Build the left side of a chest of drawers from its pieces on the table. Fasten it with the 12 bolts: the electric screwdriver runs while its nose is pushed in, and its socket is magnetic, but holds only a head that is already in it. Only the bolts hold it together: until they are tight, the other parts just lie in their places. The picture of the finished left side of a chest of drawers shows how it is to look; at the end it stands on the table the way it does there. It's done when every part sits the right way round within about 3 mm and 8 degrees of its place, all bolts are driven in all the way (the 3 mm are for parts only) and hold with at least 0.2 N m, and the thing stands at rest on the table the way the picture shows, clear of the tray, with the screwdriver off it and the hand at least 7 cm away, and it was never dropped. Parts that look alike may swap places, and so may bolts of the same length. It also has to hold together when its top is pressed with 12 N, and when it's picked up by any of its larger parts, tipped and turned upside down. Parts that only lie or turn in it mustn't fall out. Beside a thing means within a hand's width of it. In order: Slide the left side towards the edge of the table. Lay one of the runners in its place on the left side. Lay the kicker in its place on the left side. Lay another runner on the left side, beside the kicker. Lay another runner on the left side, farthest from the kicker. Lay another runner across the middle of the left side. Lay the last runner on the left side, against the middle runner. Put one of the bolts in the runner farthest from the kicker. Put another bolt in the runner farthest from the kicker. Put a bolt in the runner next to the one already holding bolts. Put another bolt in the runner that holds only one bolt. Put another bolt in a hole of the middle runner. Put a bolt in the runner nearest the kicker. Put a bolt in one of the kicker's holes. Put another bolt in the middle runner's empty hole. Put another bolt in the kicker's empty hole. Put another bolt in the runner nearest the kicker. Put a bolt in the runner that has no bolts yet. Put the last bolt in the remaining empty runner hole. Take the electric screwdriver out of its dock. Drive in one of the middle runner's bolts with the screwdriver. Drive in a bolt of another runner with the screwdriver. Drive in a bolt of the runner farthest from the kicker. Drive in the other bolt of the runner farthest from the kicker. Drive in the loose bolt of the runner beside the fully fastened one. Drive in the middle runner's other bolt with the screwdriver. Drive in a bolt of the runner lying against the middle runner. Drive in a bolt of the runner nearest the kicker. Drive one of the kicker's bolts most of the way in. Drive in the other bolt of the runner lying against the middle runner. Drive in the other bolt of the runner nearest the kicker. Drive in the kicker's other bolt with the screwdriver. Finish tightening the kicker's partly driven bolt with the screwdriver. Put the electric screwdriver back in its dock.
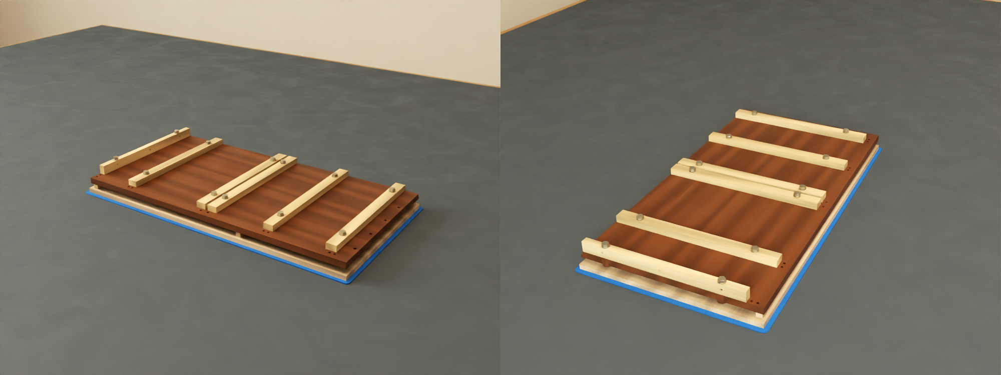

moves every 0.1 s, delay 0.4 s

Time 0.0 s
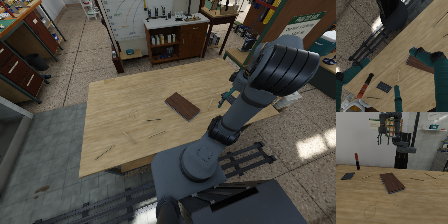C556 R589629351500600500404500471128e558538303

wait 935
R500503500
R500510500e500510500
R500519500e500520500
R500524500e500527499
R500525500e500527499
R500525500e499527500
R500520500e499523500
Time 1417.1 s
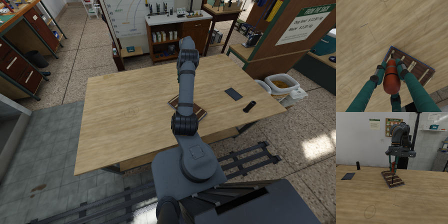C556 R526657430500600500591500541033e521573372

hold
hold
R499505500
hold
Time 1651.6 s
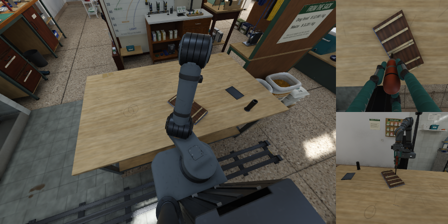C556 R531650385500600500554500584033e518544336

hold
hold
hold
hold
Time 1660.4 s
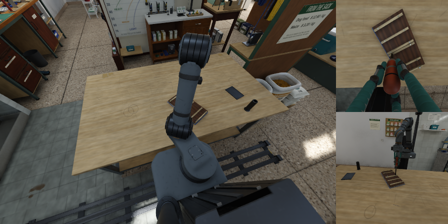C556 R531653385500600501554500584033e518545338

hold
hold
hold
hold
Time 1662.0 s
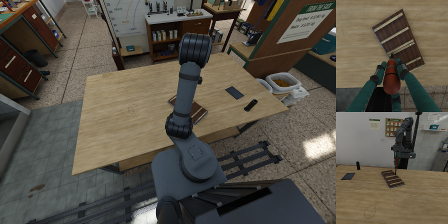C556 R531653385500600501554500584033e518545338

hold
hold
hold
hold
hold
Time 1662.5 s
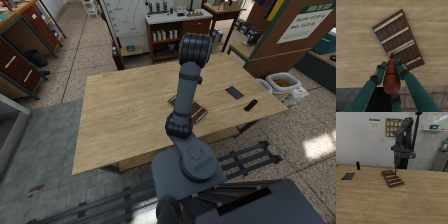C556 R531653385500600501554500584033e518545338

R501503500
R501501500
R501500500
R501499500
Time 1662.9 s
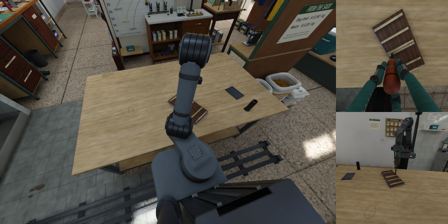C556 R531653385500600501554500584033e518545338

R501498500
R501498500
R501497500
R501495499
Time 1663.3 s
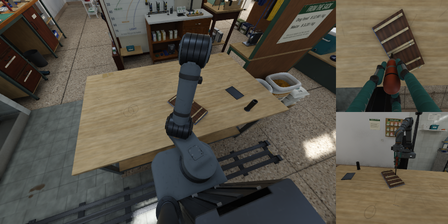C556 R531652385500600501554500584033e518545337

R503489496500501499500
R506486491500503499500
R512488483500510500500
R518491475500518500500
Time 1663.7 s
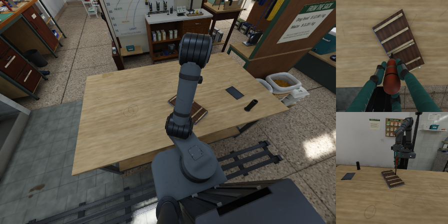C556 R531651384500600500554500584033e518545336

R523494471500522500500
R523496471499521500500
R518498476499516500500
R512500482499510500500
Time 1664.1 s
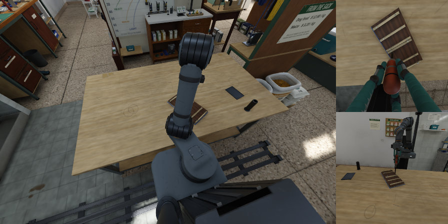C556 R535647379500600501563499578033e519542329

R506501490499505499500
hold
hold
hold
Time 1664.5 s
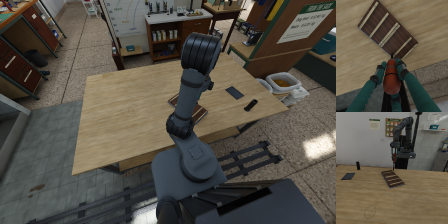C556 R543645368500600501581499558033e520540323

hold
hold
hold
hold
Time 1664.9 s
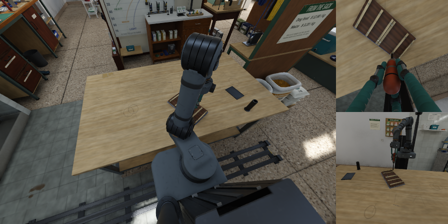C556 R544646367501600500583499556033e520540323

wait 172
R502500500
R504503500
R505505501
R504505501
R502505500
R500503500
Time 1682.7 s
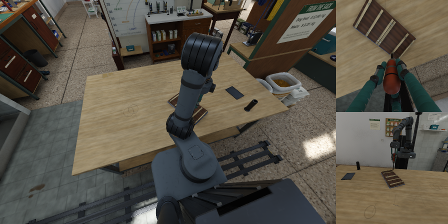C556 R545646367501600500583499556033e520540324

hold
R500499500
hold
hold
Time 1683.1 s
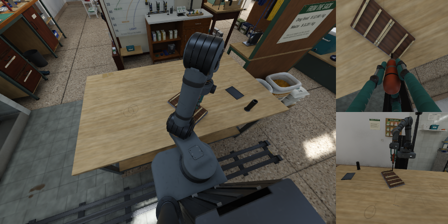C556 R546649367501600500583499556033e521541325

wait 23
R500498500
hold
hold
hold
hold
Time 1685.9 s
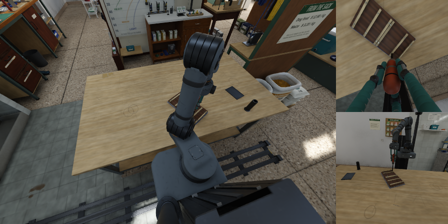C556 R546649367501600500583499556033e521541325

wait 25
R499499500
hold
hold
hold
hold
hold
hold
hold
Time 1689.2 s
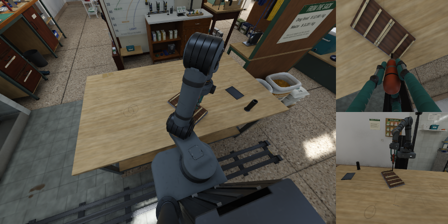C556 R546649367501600500583499556033e521541325

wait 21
R500500500
R500502500e501504499
R500503500
hold
R500499500
hold
R500499500
hold
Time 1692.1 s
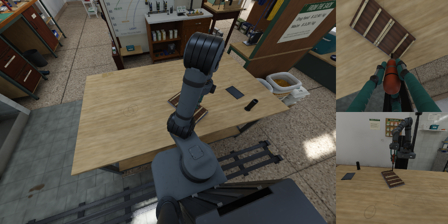C556 R546648367501600500583499556033e522541325

hold
hold
hold
hold
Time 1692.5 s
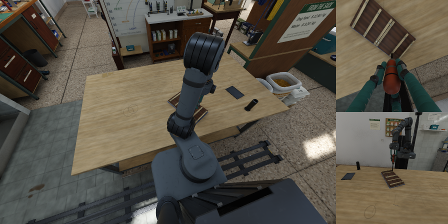C556 R546648367501600500583499556033e521540325

hold
hold
hold
hold
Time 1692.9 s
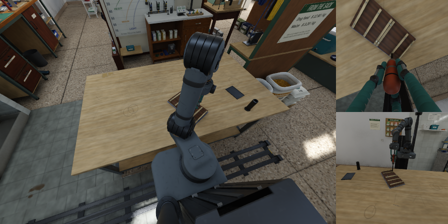C556 R546648367501600500583499556033e521540325

hold
hold
hold
hold
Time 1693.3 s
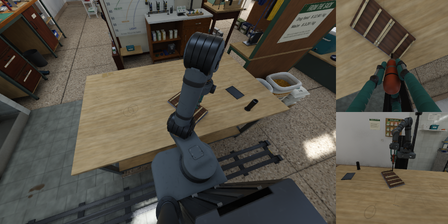C556 R546648367501600500583499556033e521540325

hold
hold
hold
hold
hold
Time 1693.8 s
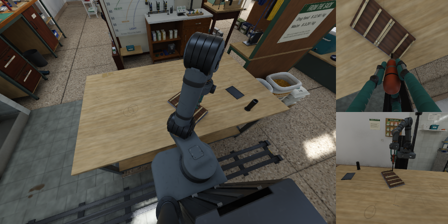C556 R546648367501600500583499556033e521540325

hold
hold
hold
hold
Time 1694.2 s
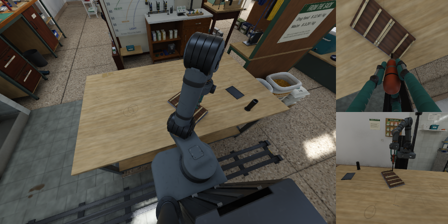C556 R546648367501600500583499556033e521540325

hold
hold
hold
hold
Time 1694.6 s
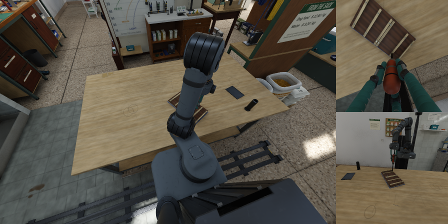C556 R546648367501600500583499556033e521540325

R500500501
R500500502
hold
hold
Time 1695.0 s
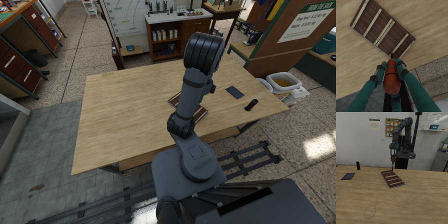C556 R546648367501600500583499556033e521540325

hold
hold
hold
hold
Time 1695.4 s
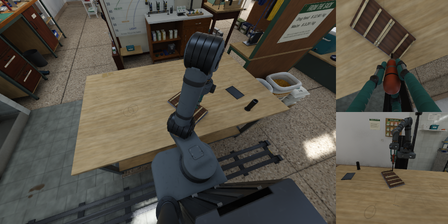C556 R546648368501600500583499556033e522541326

hold
hold
hold
hold
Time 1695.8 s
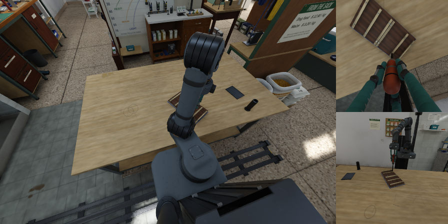C556 R546648368501600500583499556033e522541326

hold
hold
hold
hold
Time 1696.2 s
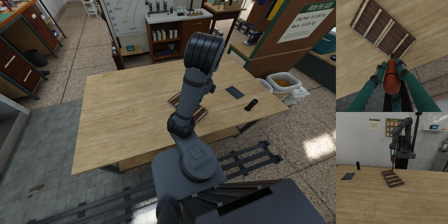C556 R546648368501600500583499556033e522541326

hold
hold
hold
hold
hold
